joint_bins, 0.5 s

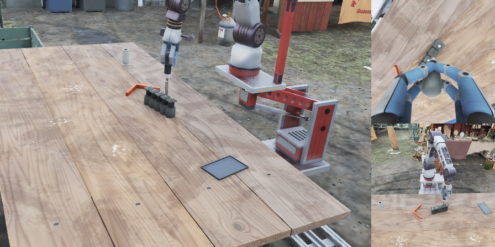R joints -19 22 104 -7 52 -27, 803 155 1001, 7 -7 -99, 64 77 -1, 0, tips 21 -2 141, 18 8 142, -18 9 144, -18 -13 146. Torso joints 380. Base. Camera 1535 1700 1544, -43 -79 -44, -89 44 7

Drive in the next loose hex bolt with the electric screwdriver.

128 129 128 128 127 128 0 128 128 128 128 128 128 128 128 128 128 128 128 128 128 128 128
